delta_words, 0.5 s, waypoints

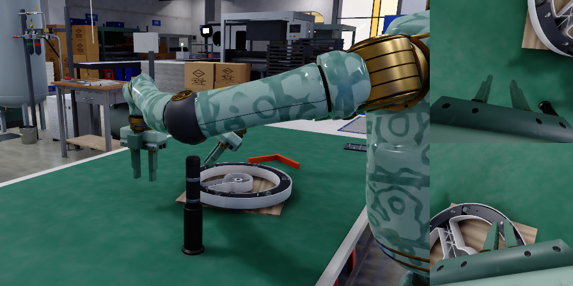R -14 357 1148, -62 77 -17, -22 3 98, 12. L -174 320 909, 0 100 -1, 90 -1 -44, 38. Base. Camera 417, 0 25 97, 100 -1 0

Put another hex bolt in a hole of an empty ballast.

R right 21 up 29 near 3 tipnear 8 cw 7 tipright 3 L right 0 B500500500
